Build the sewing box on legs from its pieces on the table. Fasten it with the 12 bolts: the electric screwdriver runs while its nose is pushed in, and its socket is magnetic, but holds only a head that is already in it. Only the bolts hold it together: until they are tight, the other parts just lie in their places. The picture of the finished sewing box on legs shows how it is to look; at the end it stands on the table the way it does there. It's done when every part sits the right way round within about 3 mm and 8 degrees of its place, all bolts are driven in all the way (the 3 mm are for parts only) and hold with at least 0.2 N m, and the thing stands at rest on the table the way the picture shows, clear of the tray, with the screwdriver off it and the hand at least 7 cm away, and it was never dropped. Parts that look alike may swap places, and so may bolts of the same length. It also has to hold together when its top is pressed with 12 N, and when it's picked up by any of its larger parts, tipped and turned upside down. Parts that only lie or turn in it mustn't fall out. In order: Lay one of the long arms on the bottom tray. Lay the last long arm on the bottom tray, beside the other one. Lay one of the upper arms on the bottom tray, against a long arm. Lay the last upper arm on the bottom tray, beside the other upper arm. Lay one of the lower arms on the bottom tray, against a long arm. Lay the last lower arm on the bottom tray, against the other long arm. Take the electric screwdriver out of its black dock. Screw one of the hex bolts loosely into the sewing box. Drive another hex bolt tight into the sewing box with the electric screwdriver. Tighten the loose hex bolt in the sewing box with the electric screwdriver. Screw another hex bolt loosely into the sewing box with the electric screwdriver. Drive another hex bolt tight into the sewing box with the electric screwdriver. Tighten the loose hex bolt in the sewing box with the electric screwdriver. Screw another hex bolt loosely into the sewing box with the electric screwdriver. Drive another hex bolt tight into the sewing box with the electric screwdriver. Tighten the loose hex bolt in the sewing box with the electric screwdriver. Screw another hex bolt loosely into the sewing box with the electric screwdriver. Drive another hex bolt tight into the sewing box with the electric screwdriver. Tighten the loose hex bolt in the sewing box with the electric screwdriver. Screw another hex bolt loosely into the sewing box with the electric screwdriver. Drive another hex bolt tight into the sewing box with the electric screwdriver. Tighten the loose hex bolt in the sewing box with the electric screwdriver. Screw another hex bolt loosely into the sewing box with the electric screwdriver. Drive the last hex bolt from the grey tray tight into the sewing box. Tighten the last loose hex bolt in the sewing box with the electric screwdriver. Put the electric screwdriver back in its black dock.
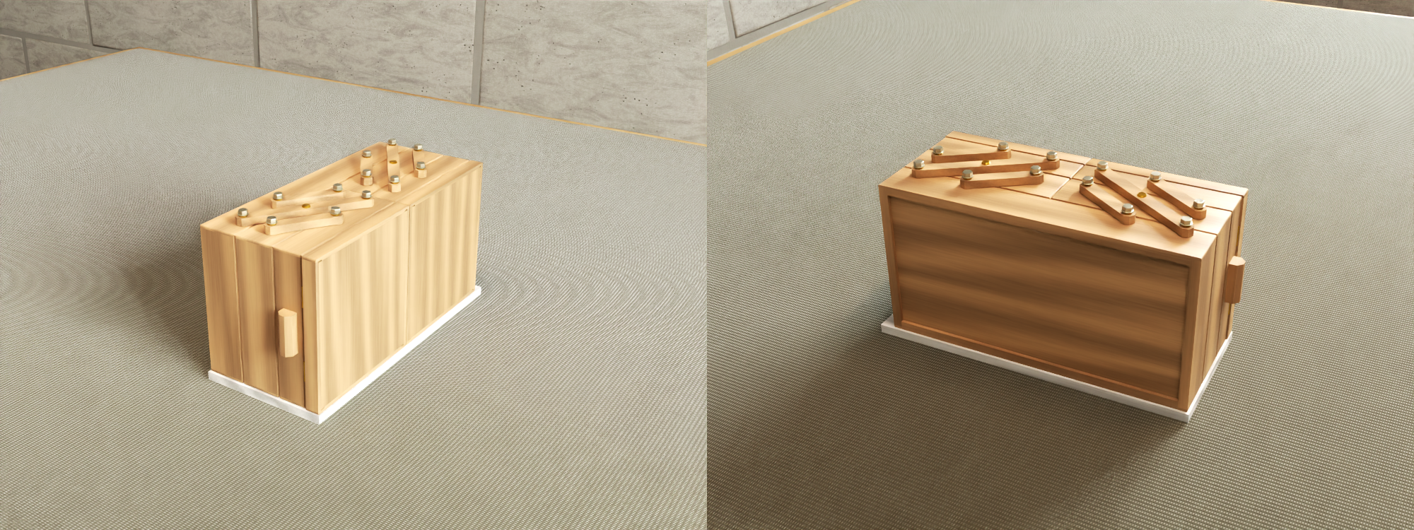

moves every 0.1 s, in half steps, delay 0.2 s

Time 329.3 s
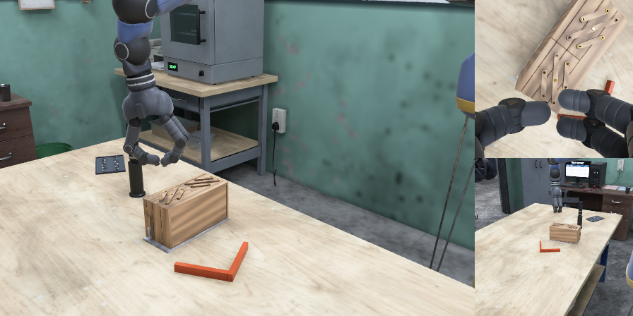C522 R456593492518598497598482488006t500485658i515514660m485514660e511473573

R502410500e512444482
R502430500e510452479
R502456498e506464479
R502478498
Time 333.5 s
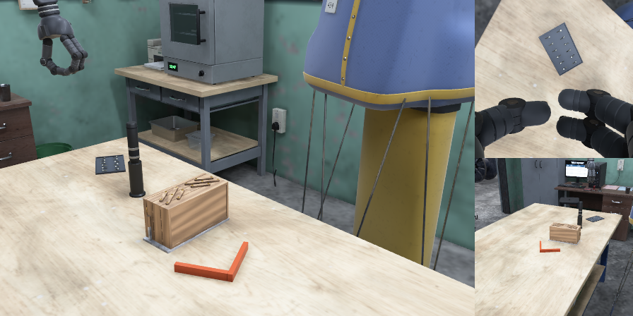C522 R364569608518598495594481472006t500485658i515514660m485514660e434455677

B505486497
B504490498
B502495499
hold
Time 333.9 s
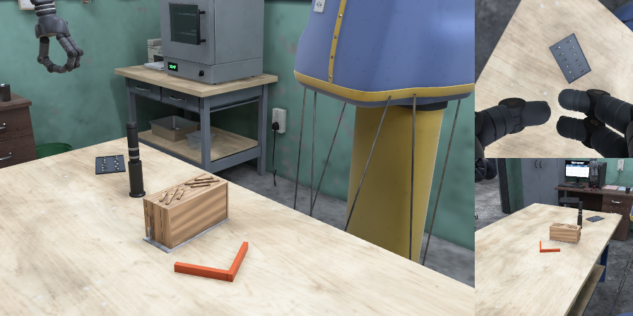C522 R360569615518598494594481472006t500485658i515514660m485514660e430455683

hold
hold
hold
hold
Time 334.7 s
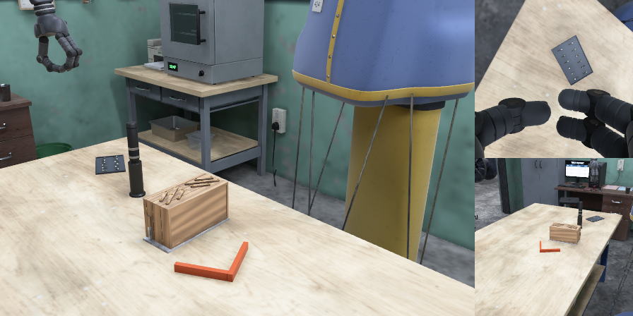C522 R359569615518598494594481471006t500485658i515514660m485514660e430456684

hold
hold
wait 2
R504500498
R504510498
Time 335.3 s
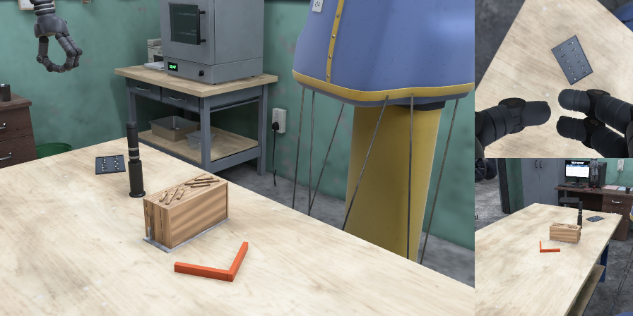C522 R359569615518598495594481471006t500485658i515514660m485514660e430456684

R504526500e496538492
R502540500e498556492
R502550500e498564492
R502550498e500560490
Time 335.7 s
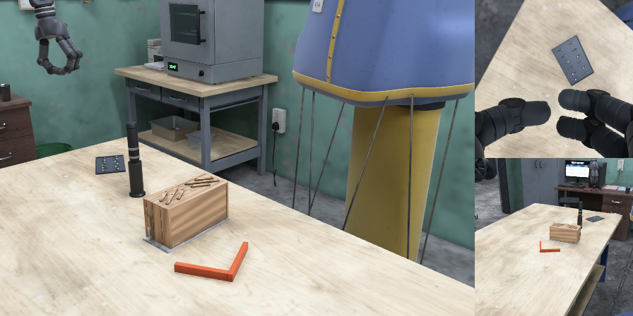C522 R360574615518598495594481471006t500485658i515514660m485514660e430462684

R504546498e500558490
R504536498e502548490
R504520500
hold
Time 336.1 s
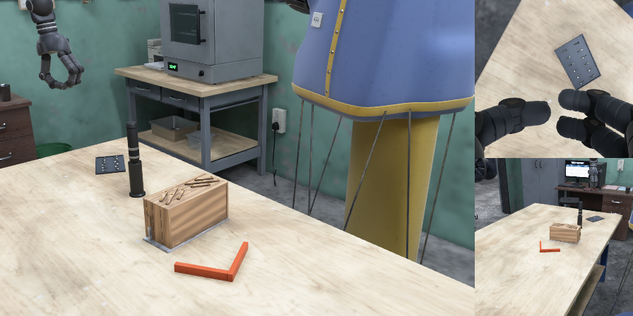C522 R359585615518598495594481471006t500485658i515514660m485514660e430472684

hold
hold
hold
hold
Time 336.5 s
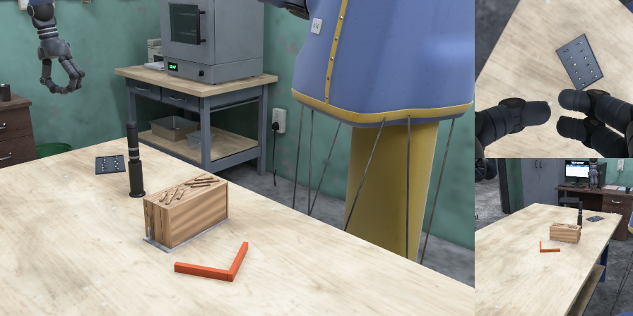C522 R359587615518598495594481471006t500485658i515514660m485514660e430473684

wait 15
Rt500497500i500503499m500502500
R506486498t500489501i500511500m500511501
R508476494t500481502i500517500m500517500
R524476478500500502500t500482500i500517500m500517500
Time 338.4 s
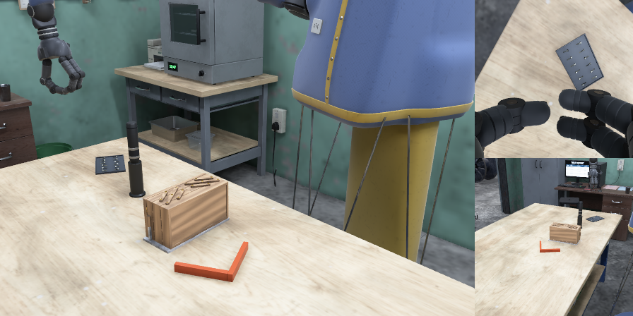C522 R360585615518598495594481471018t500479659i515519660m485519660e430472684

R545486461502500504500i500512500m500512500
R561494445502500504500
R571496435502500504500e500498500
R577498431502500506500
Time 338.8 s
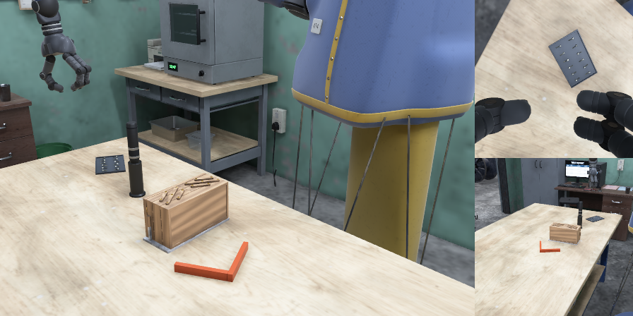C522 R367583608516599495594484471046t500464659i515533660m485533660e431471686

R577498429502500506500
R577498429500500504500e496500484
R577496427500500504500
R579496427500500506500
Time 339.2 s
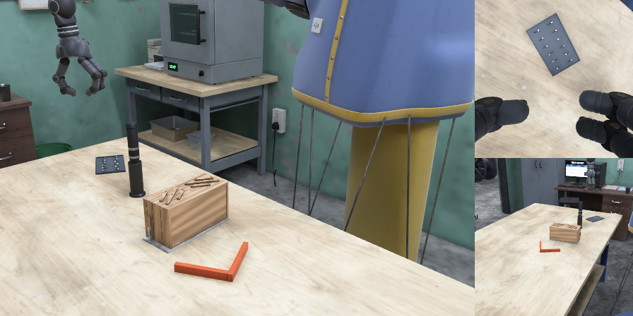C522 R383583593511599497595489471048t500464659i515534660m485534660e431469684

R579498425500500506500
R579498429502500504500e491496460
R577496429502500504500
R577496429500500504500
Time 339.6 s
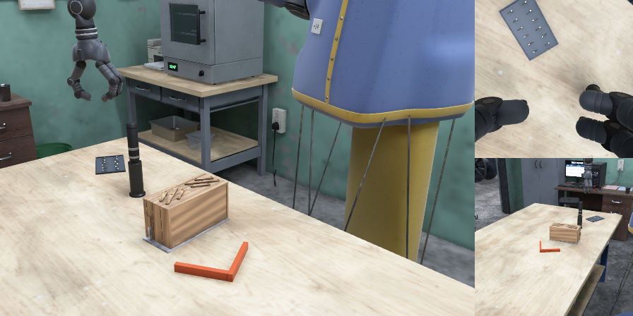C522 R400583577506600498595494471048t500464659i515534660m485534660e429468677

R579498429500500504500e489494446
R577498431502500504500
R571496433502500504500
R559500447500500504500
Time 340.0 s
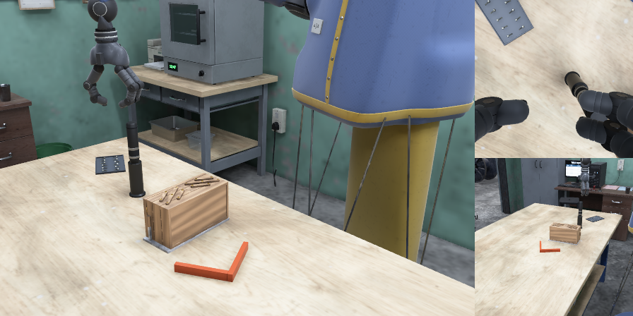C522 R416583562502600500595498470048t500464659i515534660m485534660e427465664

R543500463e498498466
R524498480
R510496492500500500500
R504496498
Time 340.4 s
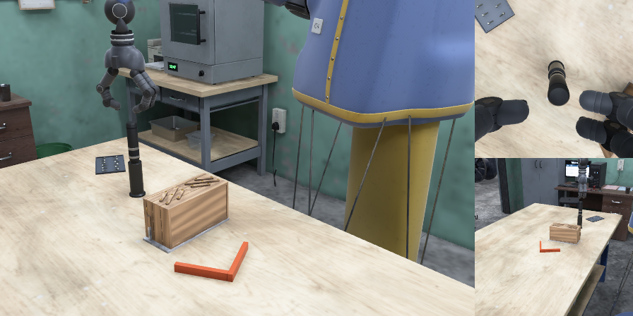C522 R425584553500600500595500470048t500464659i515534660m485534660e427464656

hold
hold
hold
hold
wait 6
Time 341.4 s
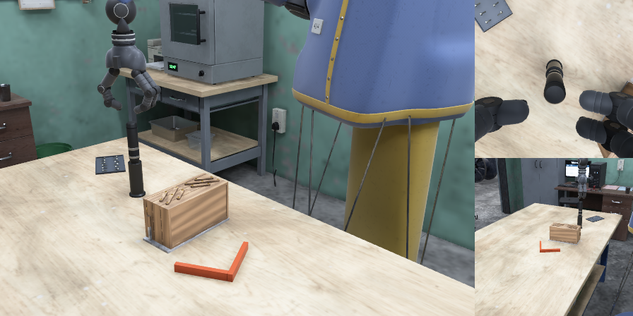C522 R426584553500600500595500470048t500464659i515534660m485534660e427464655

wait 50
R504502498
R504518498502500500500
R506536498504500498500
R506548496504500498500
R504552496
R504554500
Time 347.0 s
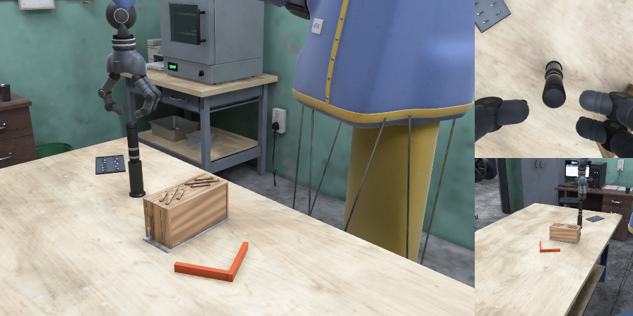C522 R426589553501600502595500470048t500464659i515534660m485534660e425468652

R504554502e490534492
R504556502
R504554498
R502556498
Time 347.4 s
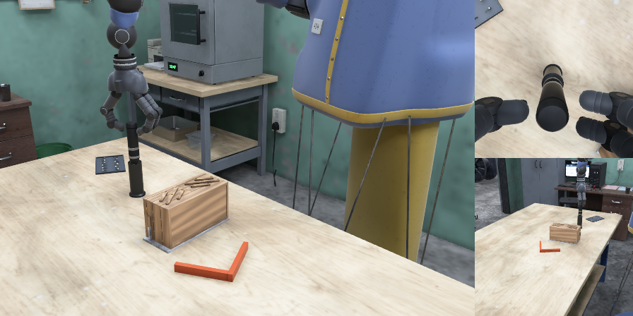C522 R426602553501600503595500470048t500464659i515534660m485534660e423476650

R502552500
R502544500e494528492
R502530498
R504512498
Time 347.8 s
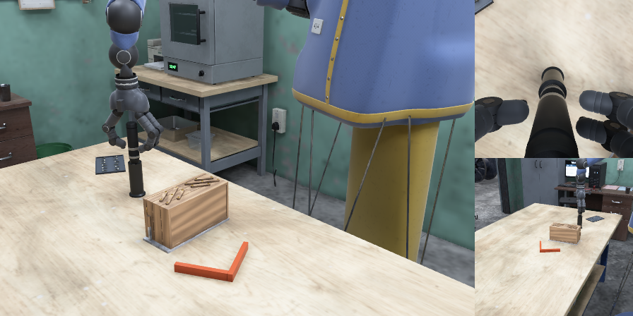C522 R426614553501600503595500470048t500464659i515534660m485534660e421483648

hold
hold
hold
hold
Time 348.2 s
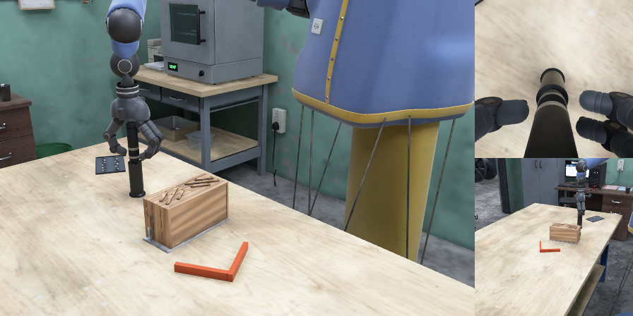C522 R426617553501600502595500470048t500464659i515534660m485534660e421484647

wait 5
R502498500
R502502500
R502506498
R502506498
R502504500
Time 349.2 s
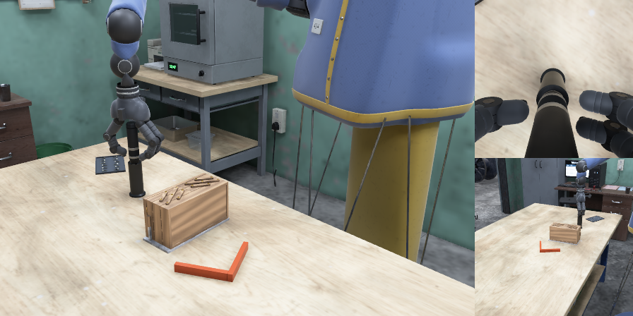C522 R426618553501600502595500470048t500464659i515534660m485534660e421485647

R502502500
hold
hold
hold
hold
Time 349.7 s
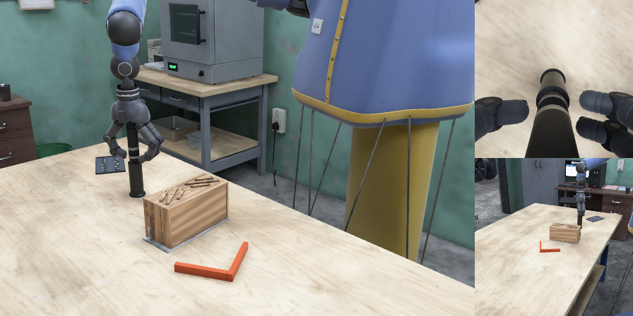C522 R426619553501600502595500470048t500464659i515534660m485534660e420485647

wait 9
Rt500504500i500496500m500496500
Rt500505500i500495500m500495500
Ri500495500m500495500
Rt500506500i500495500m500495500
Rt500505500i500495500m500495500
Rt500504500i500495500m500495500
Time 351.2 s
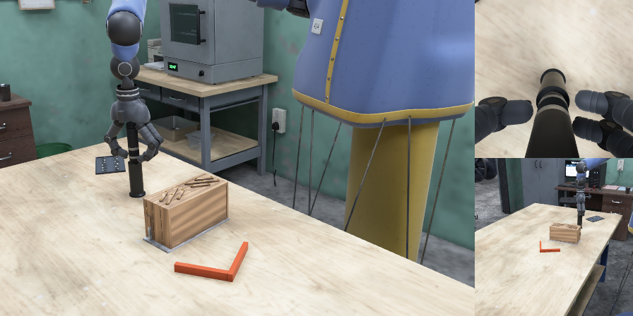C522 R426619553501600502595500470037t500469659i515529660m485529660e420485647

Rt500503500i500495500m500495500
Ri500495500m500495500
Rt500498500i500495500m500495500
Ri500495500m500495500
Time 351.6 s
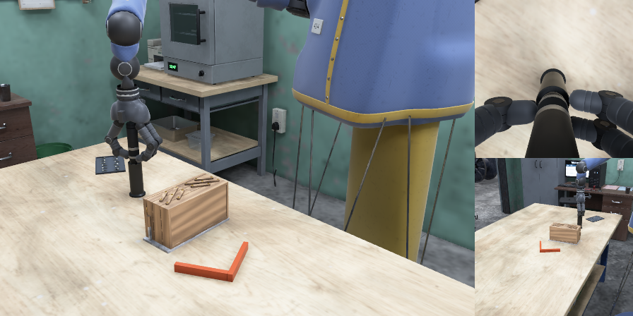C522 R426619553501600502595500470026t500473659i515522660m485522660e420485647

Ri500495500m500495500
Ri500499500m500495500
Ri500501500m500495500
R502498500m500495500
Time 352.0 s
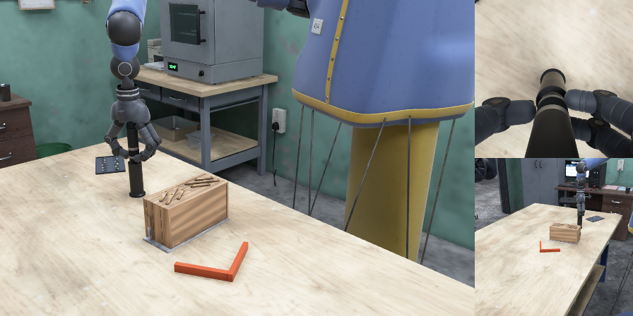C522 R426619553501600502595500470025t500471659i515519660m485517660e420485647

Rt500505499i500497499m500498499
Rt500510497i500493497m500495497
Rt500515494i500489495m500491494
R502496498t500514494i500489495m500490494
Rt500514493i500488495m500488494
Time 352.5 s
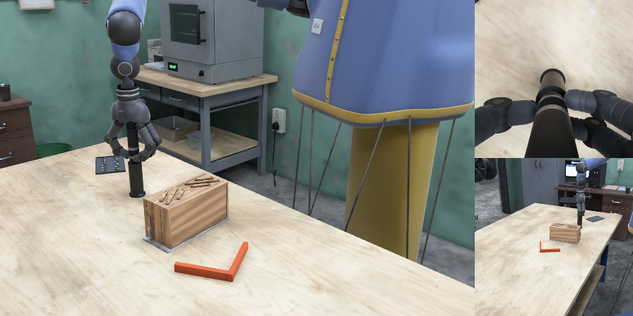C522 R426619553501600502595500470020t500474658i515518660m485515660e420485647

hold
hold
hold
hold
Rt500514493
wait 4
Rm500489494
hold
Ri500488494
hold
hold
R502494500
R502484498
R502470498
R504454500
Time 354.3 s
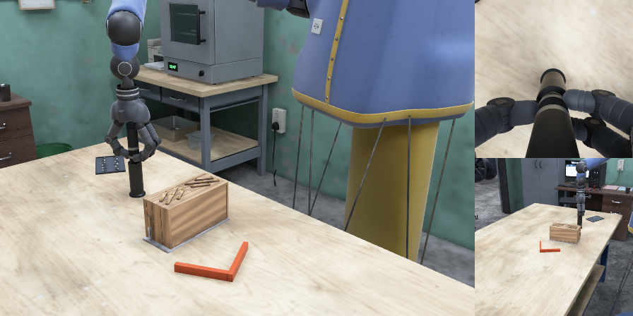C522 R426618552501600502595500470019t500475659i515518660m485515660e421485647

R504442502
R504432500
R504426498502500500500e510458506
R502424498
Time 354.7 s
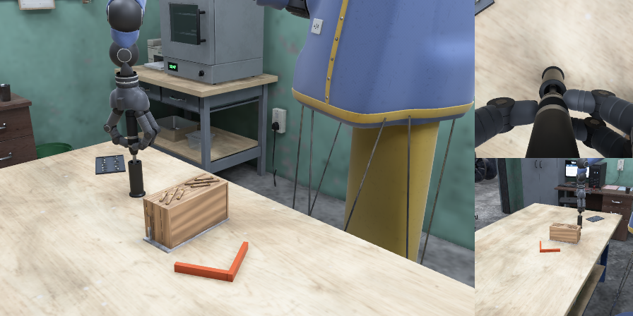C522 R426607553501600502595500470019t500475659i515518660m485515660e422478650

R502424498
R502436500
R502452500e510474504
R504472498
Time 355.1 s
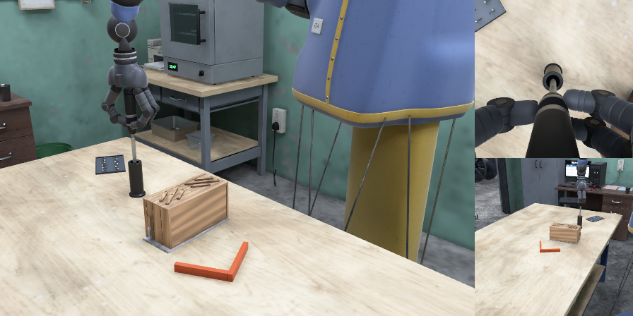C522 R426592553501600503595500470019t500475659i515518660m485515660e424470652

R504488498
hold
hold
hold
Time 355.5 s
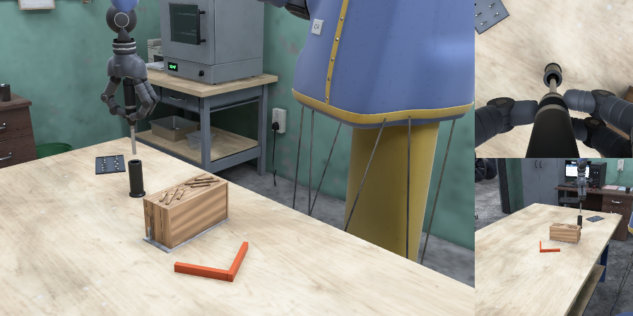C522 R426589553501600503595500470019t500475659i515518660m485515660e425467652

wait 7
Rm500489495
hold
hold
hold
hold
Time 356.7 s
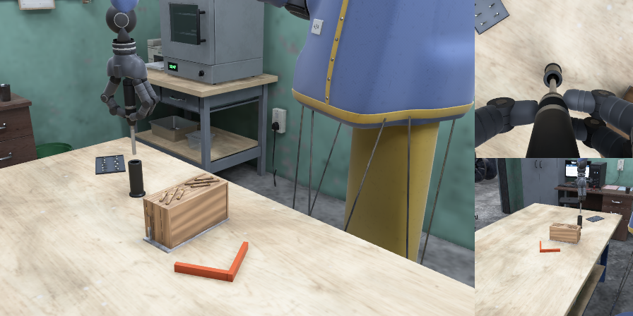C522 R426589553501600503595500470019t500475659i515518660m485515661e425467652

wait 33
R494492508500506500500e504488508
R484486520500516500500e510470516
R472480532500526502500e512474530
R463480539500534502500
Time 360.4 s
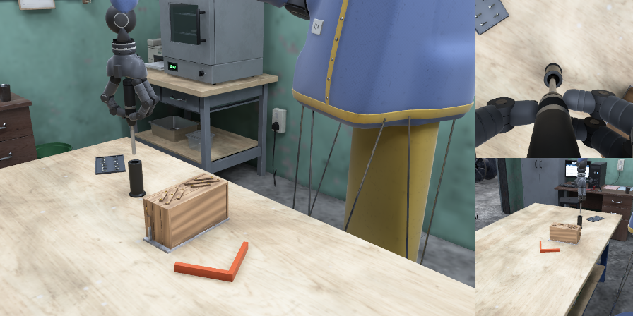C522 R425588554501600503594500467019t500475659i515518660m485515661e427464654

R459482543500536500500
R455486545500538500500e503508546
R455490543500538500500
R457494543500536500500
